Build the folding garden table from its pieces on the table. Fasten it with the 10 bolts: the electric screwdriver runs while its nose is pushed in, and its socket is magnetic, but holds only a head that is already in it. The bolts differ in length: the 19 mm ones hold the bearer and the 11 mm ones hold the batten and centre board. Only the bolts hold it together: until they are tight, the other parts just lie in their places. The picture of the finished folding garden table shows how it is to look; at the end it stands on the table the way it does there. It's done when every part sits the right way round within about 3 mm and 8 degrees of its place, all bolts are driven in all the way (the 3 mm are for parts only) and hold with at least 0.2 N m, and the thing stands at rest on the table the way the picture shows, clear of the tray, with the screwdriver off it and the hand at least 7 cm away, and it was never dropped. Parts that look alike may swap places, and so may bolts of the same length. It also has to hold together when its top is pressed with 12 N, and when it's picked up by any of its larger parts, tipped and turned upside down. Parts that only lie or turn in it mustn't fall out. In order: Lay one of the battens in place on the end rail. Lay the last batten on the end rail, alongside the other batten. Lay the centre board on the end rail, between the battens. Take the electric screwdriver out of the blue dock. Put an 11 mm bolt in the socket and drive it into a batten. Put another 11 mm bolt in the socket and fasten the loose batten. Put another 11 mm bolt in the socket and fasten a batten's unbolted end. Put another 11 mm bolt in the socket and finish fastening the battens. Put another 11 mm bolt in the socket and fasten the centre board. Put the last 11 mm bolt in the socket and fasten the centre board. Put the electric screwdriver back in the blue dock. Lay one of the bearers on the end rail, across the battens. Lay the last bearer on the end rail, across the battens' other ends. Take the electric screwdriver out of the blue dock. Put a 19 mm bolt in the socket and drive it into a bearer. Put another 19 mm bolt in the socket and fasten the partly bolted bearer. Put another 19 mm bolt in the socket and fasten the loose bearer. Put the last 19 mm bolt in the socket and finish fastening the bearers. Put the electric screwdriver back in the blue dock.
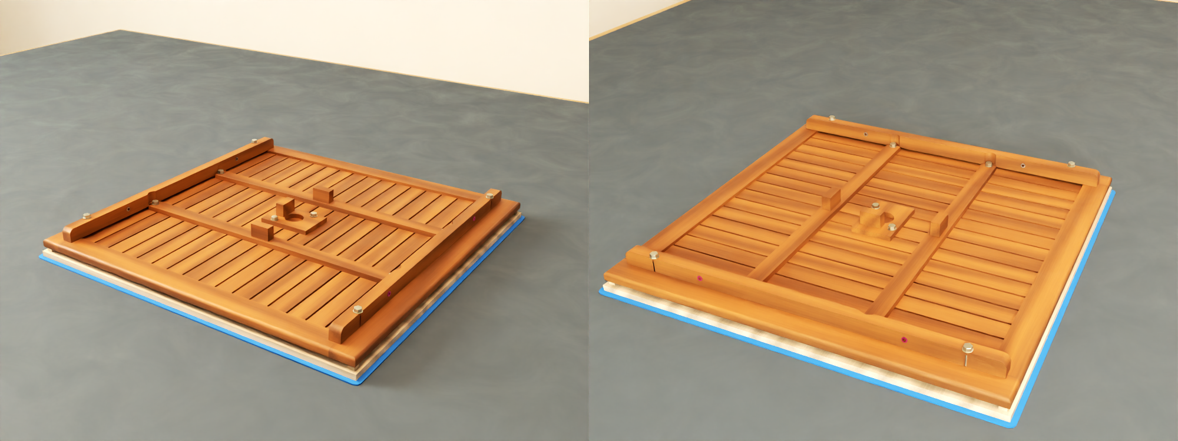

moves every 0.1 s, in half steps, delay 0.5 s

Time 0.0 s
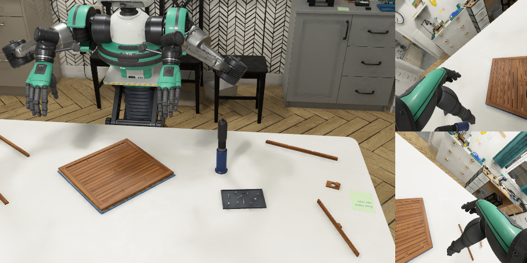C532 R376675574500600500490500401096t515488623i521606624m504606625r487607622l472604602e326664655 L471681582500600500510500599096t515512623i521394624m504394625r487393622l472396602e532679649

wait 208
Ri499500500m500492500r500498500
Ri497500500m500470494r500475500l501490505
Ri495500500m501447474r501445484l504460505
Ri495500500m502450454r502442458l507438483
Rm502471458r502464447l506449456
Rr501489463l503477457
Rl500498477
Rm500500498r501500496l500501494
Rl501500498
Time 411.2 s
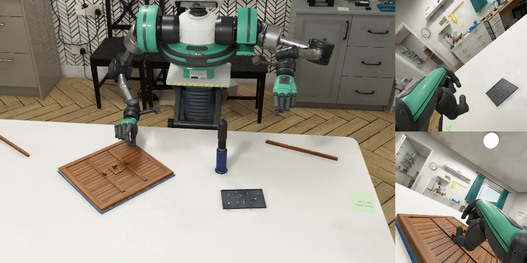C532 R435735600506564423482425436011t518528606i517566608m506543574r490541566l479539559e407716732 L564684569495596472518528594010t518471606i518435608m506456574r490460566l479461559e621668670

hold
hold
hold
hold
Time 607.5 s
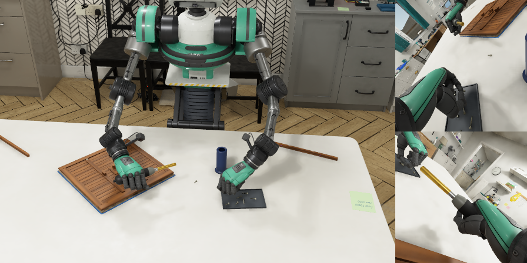C532 R451741538521591464553458426000t535565602i520537570m505535570r491530567l479528567e422705655 L525750547489599496591511539000t518461606i519449608m506456564r490457557l478459551e571695637

R508392524492514505500 L471432519507494504500
R504392524492514505500m501508486 L466432523509494504500
R505394525492516505500 L464438522511492505500e514488497
R508396532492520505500l499513481 L465448520513490506500
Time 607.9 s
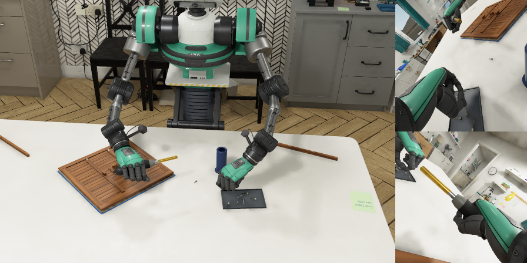C532 R451734540519590461550457425000t536565602i520537570m505535570r491530567l479528566e420707658 L524746548490599496591511539000t518461606i519449608m506456564r490457557l478459551e572695637

R513398539490524505500i500507486m500508486 L472458518512488508500
R514400545488526507500 L475466517512488508500
R516408546486528507500 L479472515513488509500
R516418546485530509500 L481478511515488507500
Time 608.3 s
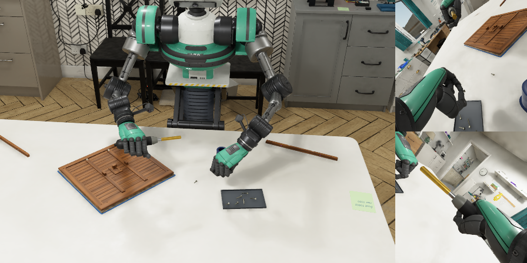C532 R452710545511588453543453423000t536565602i520537570m506535570r491530567l479528566e416707661 L518732552487599500589511543000t518461606i519449608m506456564r490457557l478459551e576694638

R516432546485532509500 L482482510515488507500
R516444546486532510500r499510483 L482484510515488507500
R516460546486532510500 L485484509512488508500
R517474544486532510500 L486488507512490508500
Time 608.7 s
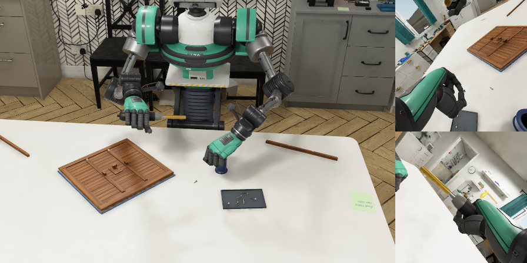C532 R454690552500584446532448420000t536565602i520537570m506535570r491530567l479528566e416708661 L512724556482598507585512552000t518461606i519449608m506456564r490457557l478459551e577693637

R517490544485532509500 L488492507510490507500
R517504544485532509500t498505497l498512481 L490492508509492504500
R516520546486532510500m499508486 L493494507508494503500
R517534547486532510500 L495494504505496503500
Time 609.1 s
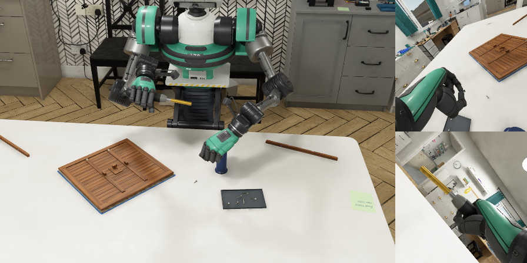C532 R456677561482577438518441422000t536565602i520537570m506535570r491530567l479528566e421710661 L508720558476596515580510560000t518461606i519449608m506456564r490457557l478459551e576693637

R518550545486532510500
R518564542487530508500
R517576540488528507500
R514590533490524508500m500508486
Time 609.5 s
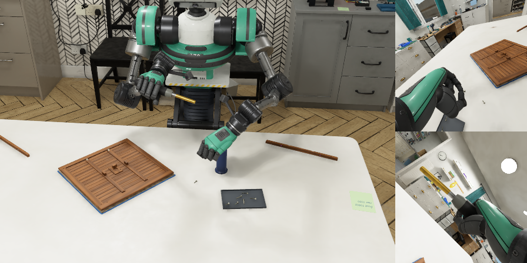C532 R458675570465567435504432427000t536565602i520537570m506535570r491530567l479528566e426713662 L505719560472594520575509565000t518461606i519449608m506456564r490457557l478459551e576693637

R512600529491522506500
R507606526493520507500e505516537
R509600523494518506500
R512588515494516506500
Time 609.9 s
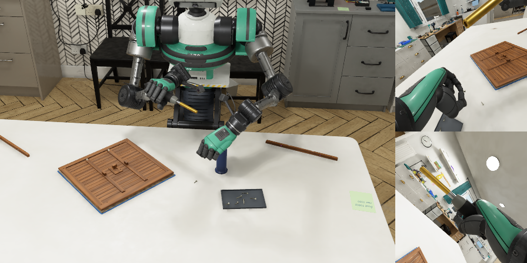C532 R460682578449559437494425434000t536565602i520537570m505535570r491530567l479528566e429719669 L505718560470593521574509566000t518461606i519449608m506456564r490457557l478459551e576693637

R519570503496512502500
R523544486497508501500l499513481
R524522477
R519510479
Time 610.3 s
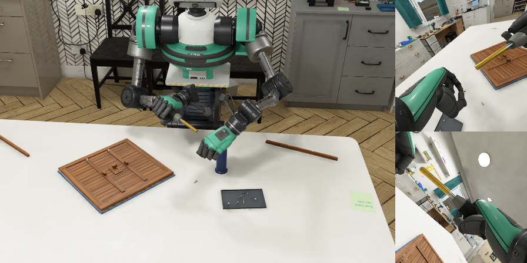C532 R462704585436551442488419442000t536565602i520537570m505535570r491530567l479528566e431723677 L505718560470593521574509566000t518461606i519449608m506456564r490457557l478459551e576693637

R510504488
hold
hold
Rr499511484
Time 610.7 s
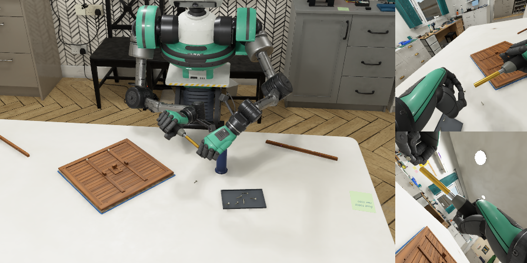C532 R465716584431547445485417447000t536565602i520537570m505535570r491530567l479528566e436725679 L505718560470593521574509566000t518461606i519449608m506456564r490457557l478459551e576693637

R502498501501500498500m501508486
Lt500497499
hold
hold
hold
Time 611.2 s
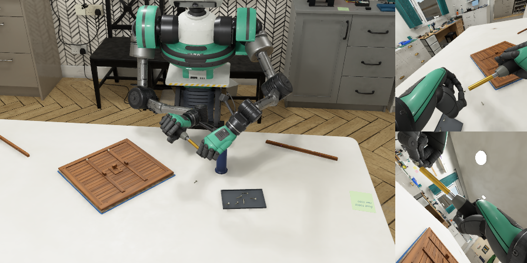C532 R467717582431548445485417446000t536565602i520537570m505535570r491530567l479528566e439724677 L505718560470593521574509566000t518461606i519449608m506456564r490457557l478459551e576693637

hold
hold
Rt497505497m500508487
hold
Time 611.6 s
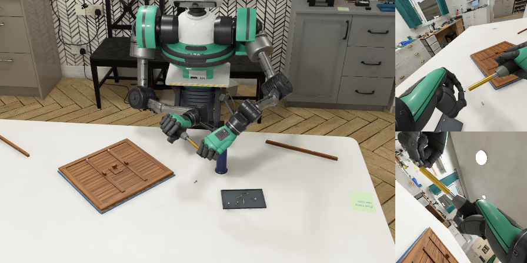C532 R468717582431548446485417446000t535565602i520537570m506535570r491530567l479528566e439724677 L505718560470593521574509566000t518461606i519449608m506456564r490457557l478459551e576693637

hold
hold
Rt498505497
hold
hold
Rm499508486r498510484
hold
hold
hold
Rt499505497
hold
Rm500508487
hold
Rr499511484
hold
hold
Rm501508486
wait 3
Li501504497
R502500501503500495500
R502502501505502492500
R502506504510504485500r499511484
R503508507515504481500m500508487
R505508508518504476500
R503508507521506475500
R506508506519506474500
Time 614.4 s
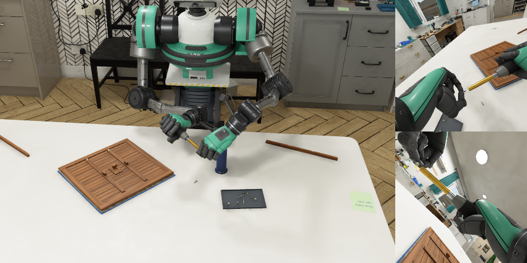C532 R468718582432550446484418445000t536565602i520537570m506535570r491530567l479528566e439724677 L505718560470593521574509566000t518461606i519449608m506456564r490457557l478459551e576693637

R506510506517504478500e518500498
R503508507514504483500
R501504506510502488500
hold
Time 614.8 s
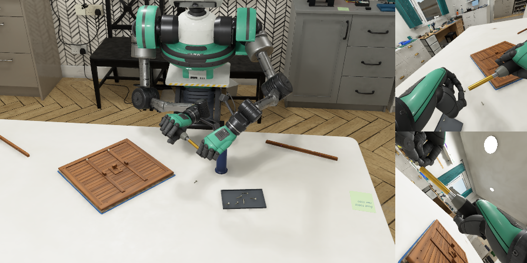C532 R468720583437561453474425439000t536565602i520537570m506535570r491530567l479528566e442724678 L505718560470593521574509566000t518461606i519449608m506456564r490457557l478459551e576693637

Rm499508487l498512482
hold
Rt498506497
hold
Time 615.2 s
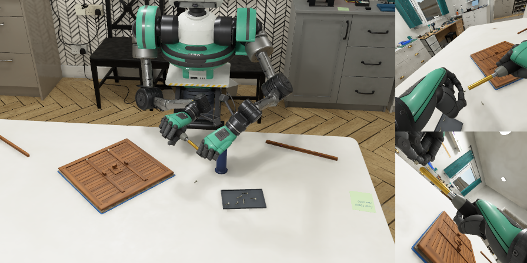C532 R469723585446576464460439432000t536565602i520537570m506535570r491530567l479528566e446725678 L505718560470593521574509566000t518461606i519449608m506456564r490457557l478459551e576693637

hold
hold
hold
Rm500508486
hold
hold
hold
Rl499513481
Ri501506486m501508487
hold
hold
hold
hold
hold
Rm500508487
Rt498505496i500506486
hold
hold
hold
Rm499508487
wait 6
Rt498504498
Rm500508486
R503496499499500502500
R506492494494500506500
R508492491492498509500
R507494490492498509500r499511485
R504496493 Lt500497498
R502496497
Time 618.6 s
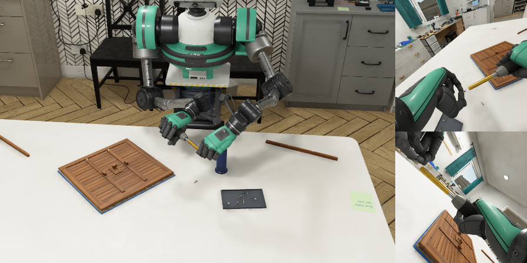C532 R469723585447577464460440431000t536565602i520537569m505535570r491530567l479528566e447725678 L505718560470593521574509566000t518461606i519449608m506456564r490457557l478459551e576693637

R502498497
R504498498m501508487
hold
R503498499
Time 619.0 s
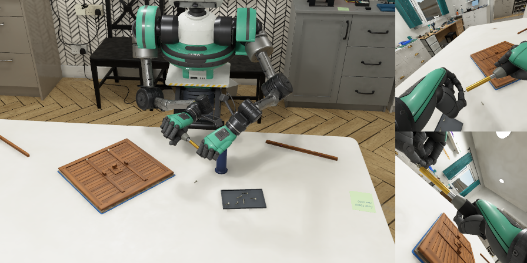C532 R470722583443572460464435433000t536565602i520537569m505535570r491530567l479528566e447724677 L505718560470593521574509566000t518461606i519449608m506456564r490457557l478459551e576693637

R502500501503500495500r499510484e497496493
R505502503509502489500e495492485
R506502506513504484500l498512482
R506502506516504482500m500508487e503492485
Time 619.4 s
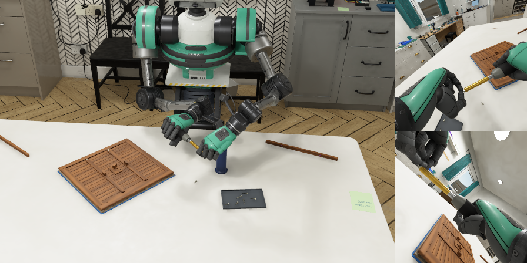C532 R471722582443572460464434434000t536565602i520537569m505535570r491530567l479528566e447724676 L505718560470593521574509566000t517461605i519449608m506456564r490457557l478459551e576693637

R506504506516504482500e499490480
R506502506516504482500
R503502507511504486500
hold
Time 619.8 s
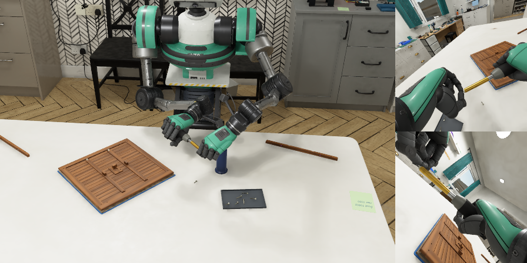C532 R471722582445574462462437432000t536565602i520537569m506535570r491530567l479528566e447723675 L505718560470593521574509566000t517461605i519449608m506456564r490457557l478459551e576693637

R501496503502500497500
Rm499508487
hold
Rr498510484
